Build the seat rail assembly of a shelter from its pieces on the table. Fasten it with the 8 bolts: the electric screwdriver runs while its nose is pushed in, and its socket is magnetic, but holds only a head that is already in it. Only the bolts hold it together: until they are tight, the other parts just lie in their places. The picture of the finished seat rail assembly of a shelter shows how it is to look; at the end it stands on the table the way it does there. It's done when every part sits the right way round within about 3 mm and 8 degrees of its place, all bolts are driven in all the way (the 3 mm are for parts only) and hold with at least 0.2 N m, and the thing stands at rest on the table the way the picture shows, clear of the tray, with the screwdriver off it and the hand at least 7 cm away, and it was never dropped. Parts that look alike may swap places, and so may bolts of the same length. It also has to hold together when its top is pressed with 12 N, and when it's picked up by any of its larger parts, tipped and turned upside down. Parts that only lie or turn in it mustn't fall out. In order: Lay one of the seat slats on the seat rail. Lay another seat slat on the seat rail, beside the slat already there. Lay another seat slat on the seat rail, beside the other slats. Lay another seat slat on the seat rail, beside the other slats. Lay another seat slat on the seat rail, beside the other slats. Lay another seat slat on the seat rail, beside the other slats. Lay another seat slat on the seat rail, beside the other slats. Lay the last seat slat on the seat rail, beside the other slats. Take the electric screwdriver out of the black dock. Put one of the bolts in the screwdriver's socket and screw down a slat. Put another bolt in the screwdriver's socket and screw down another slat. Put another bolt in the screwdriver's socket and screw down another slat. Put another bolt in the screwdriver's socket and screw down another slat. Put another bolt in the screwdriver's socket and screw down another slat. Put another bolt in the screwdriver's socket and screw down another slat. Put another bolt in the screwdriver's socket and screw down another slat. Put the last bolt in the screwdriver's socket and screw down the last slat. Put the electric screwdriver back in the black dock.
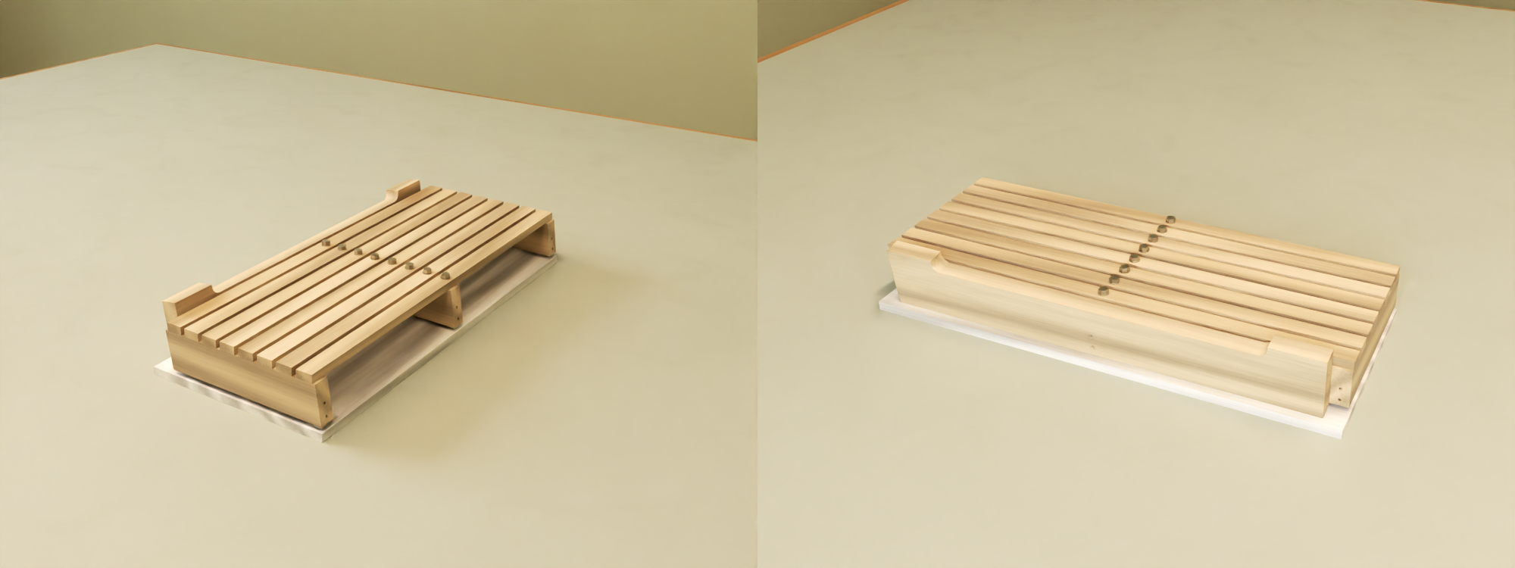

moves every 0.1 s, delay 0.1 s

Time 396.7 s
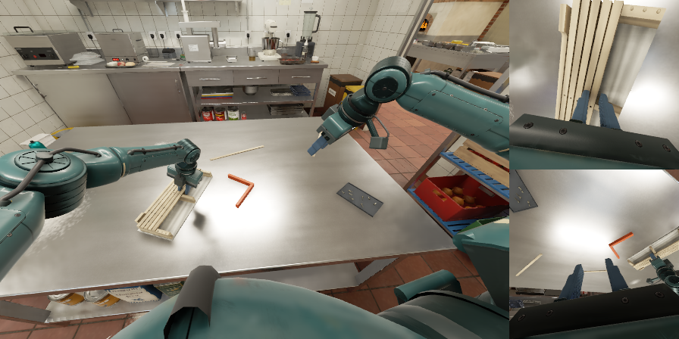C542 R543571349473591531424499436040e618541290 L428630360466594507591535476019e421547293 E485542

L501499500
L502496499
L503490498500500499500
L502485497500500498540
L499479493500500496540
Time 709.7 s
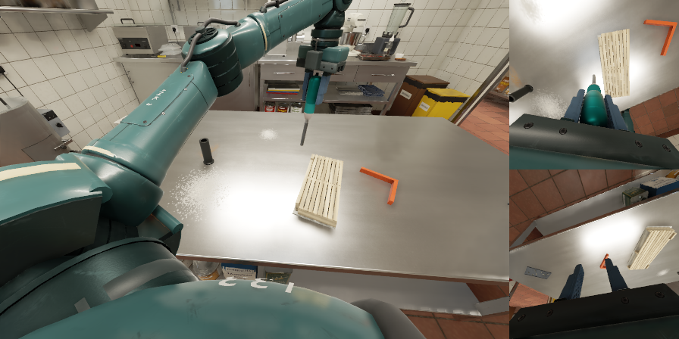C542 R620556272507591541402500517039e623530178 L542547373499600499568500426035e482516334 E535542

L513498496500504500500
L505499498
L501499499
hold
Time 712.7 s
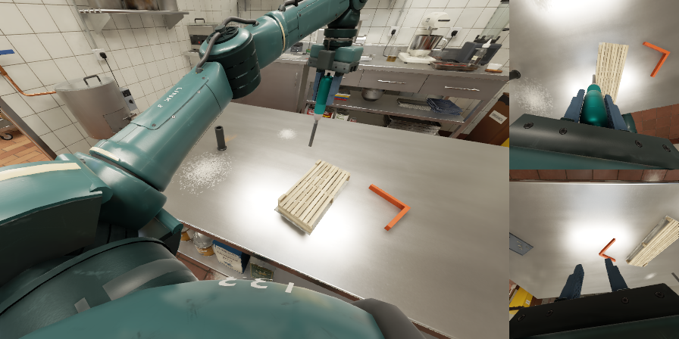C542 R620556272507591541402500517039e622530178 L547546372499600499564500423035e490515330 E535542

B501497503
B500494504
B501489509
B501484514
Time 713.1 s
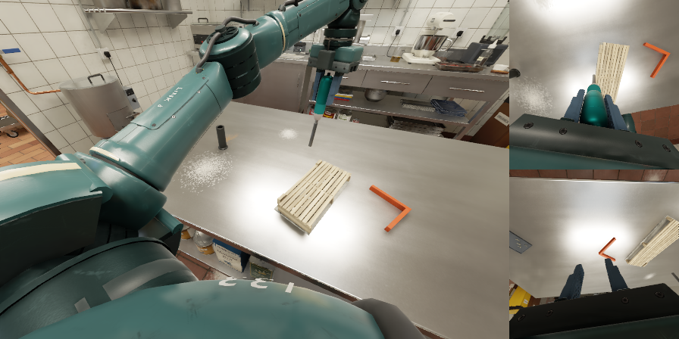C542 R620556272507591541402500517039e622530178 L547546372500600499564500423035e490515330 E535542

B501478519
B501474523
B502470526
B502467528
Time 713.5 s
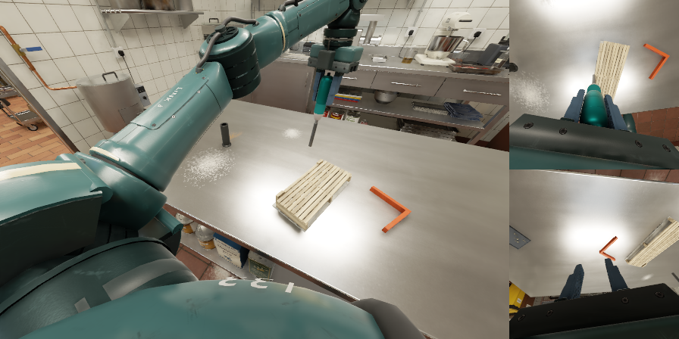C542 R620556272507591541402500517039e621530178 L547546372500600499564500423035e490515331 E535542

B502465530
B502464532
B502463533
B502462533
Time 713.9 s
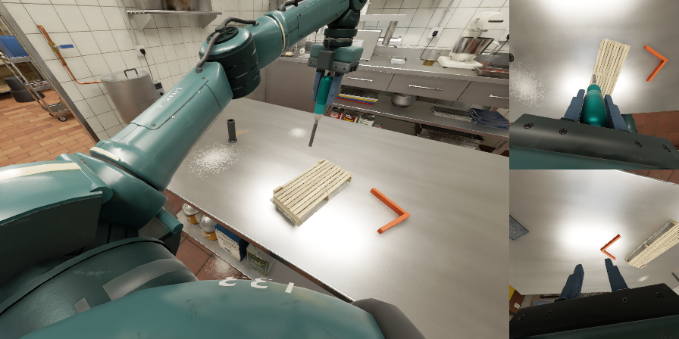C542 R620556272507591541402500517039e621530178 L547546372500600499564500423035e490515331 E535542

B502463532
B502465530
B502468528
B502471526
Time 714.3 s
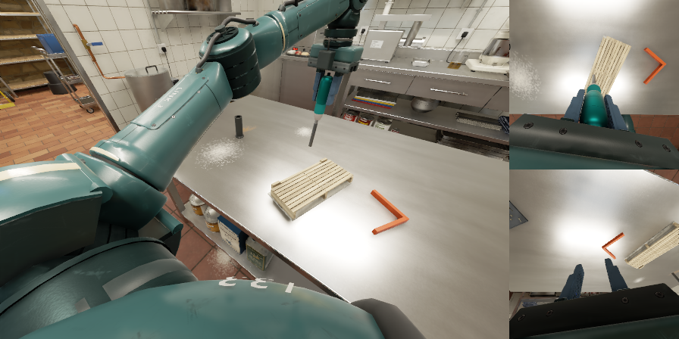C542 R620556272507591541402500517039e621530178 L547546372500600499564500423035e489515331 E535542

B502475523
B501479519
B501483514
B500488510
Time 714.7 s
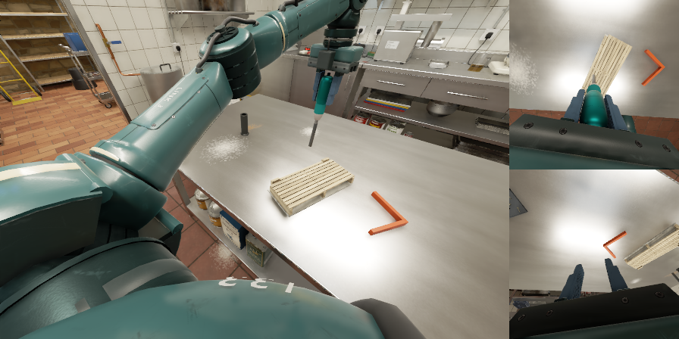C542 R620556272507591541402500517039e622530178 L547546372499600499564500423035e490515330 E535542

B500494505
hold
hold
hold
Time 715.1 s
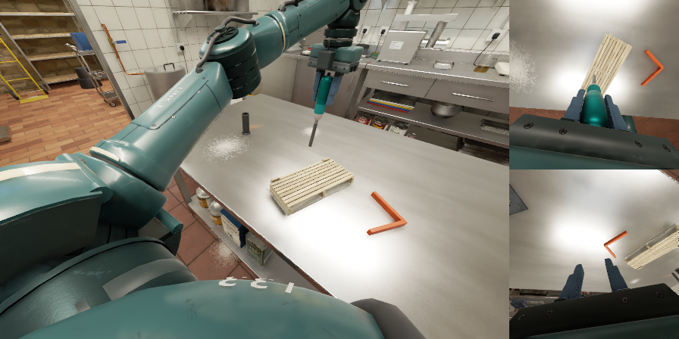C542 R620556272507591541402500517039e623530178 L547546372499600499564500423035e490515330 E535542

hold
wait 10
E498500
E483500
E455500
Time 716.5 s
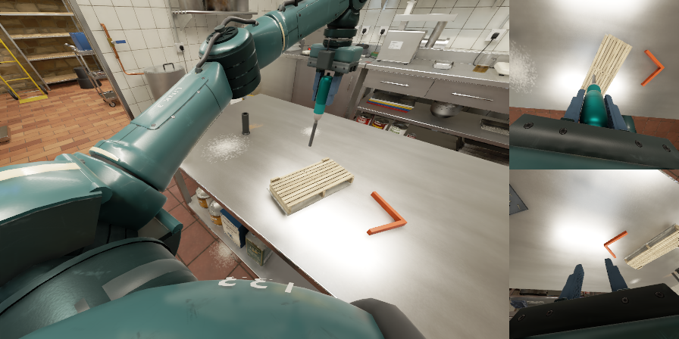C542 R619556273507591541401500517039e623530179 L547546372499600499564500424035e489515330 E535542

E421500
E390500
E369500
E362500
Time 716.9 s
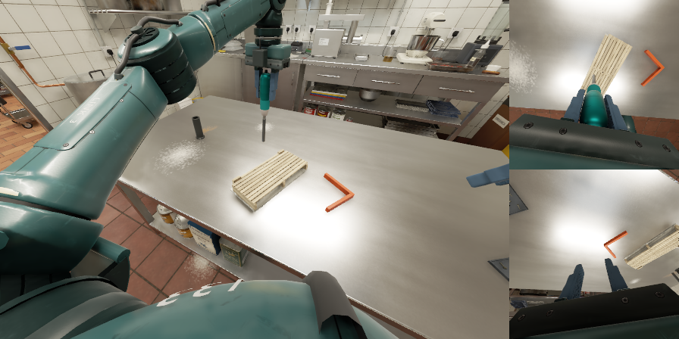C542 R598556310493591541401500484039e632530222 L497546380500600499586500449035e457515321 E515542

E369500
E391500
E425500
hold
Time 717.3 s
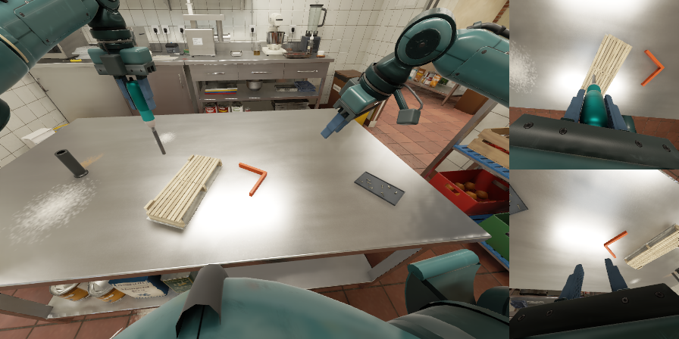C542 R543556349473591532424500435039e617530291 L420546357500600499600500500035e415515286 E485542

hold
hold
hold
hold
hold
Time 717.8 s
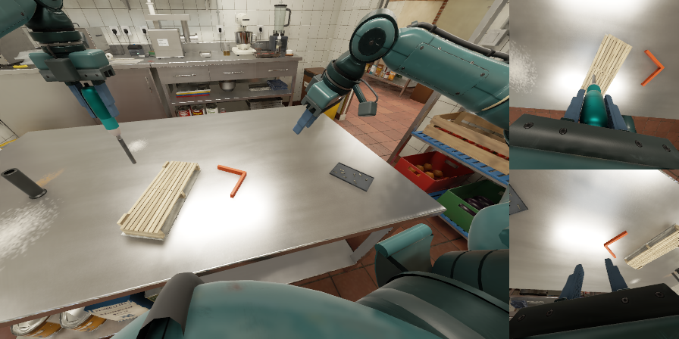C542 R531556353470591529430500428039e610530302 L408546349500600499600500510035e410515278 E479542

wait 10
L501503500
L502509500
L502518499
L503525499500501500500
L503524499
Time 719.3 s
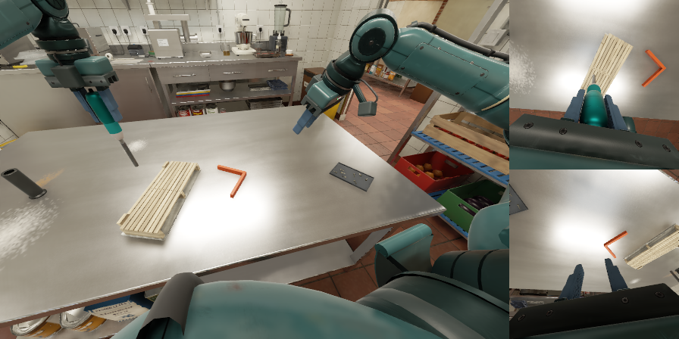C542 R531556353470591529430500428039e610530302 L408551349500600499600500510035e407518277 E479542

L503518499
L502509499
hold
hold
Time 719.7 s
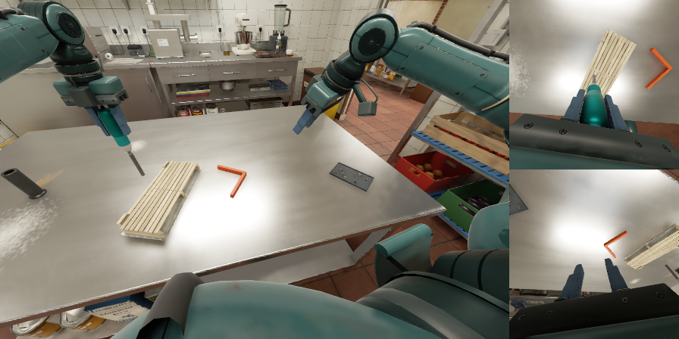C542 R531556353470591529430500428039e610530302 L409559349500600499600500509035e403522276 E479542

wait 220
R501500500500500500471
R504503502
R510507504499500499500
R518512508497500497500
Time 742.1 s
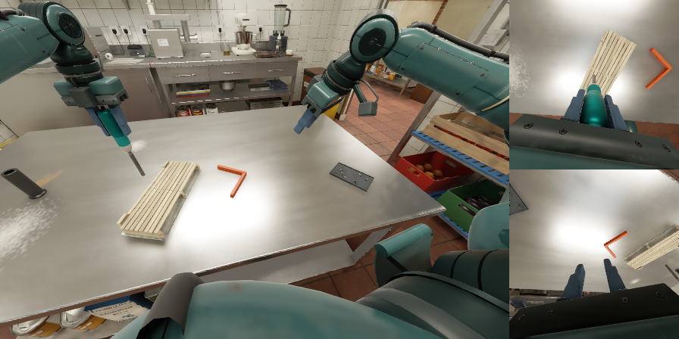C542 R531556353470591529430500428031e610531302 L409559349500600499600500509035e403522276 E479542

R526516512496500496500
R532522516496500496500
R536525517496500495500
R539526517495500494500
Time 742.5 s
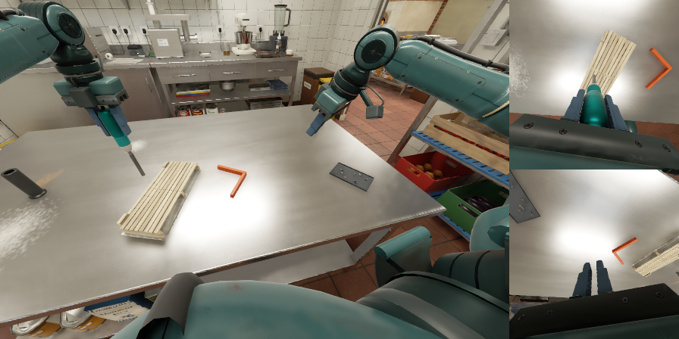C542 R541563358474594524430499428010e613533299 L409559349500600499600500509035e403522276 E479542

R540524518495500494500
R539524518495500495500
R538525518495500495500
R538525518495500494500
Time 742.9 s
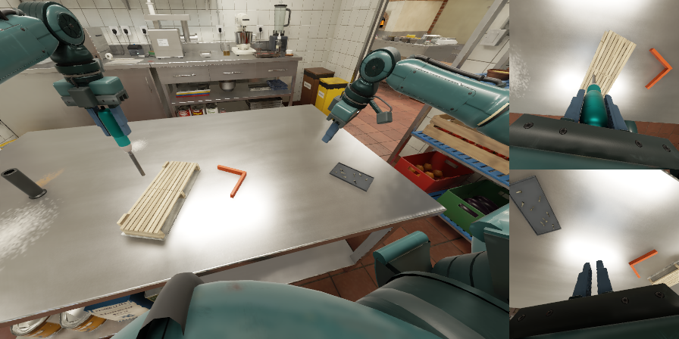C542 R558574365482597517430499428010e614536298 L409559349500600499600500509035e403522276 E479542

R538524518495500494500
R539524518495500494500e496499506
R540525517495500494500
R539526518496500495500 L500500499
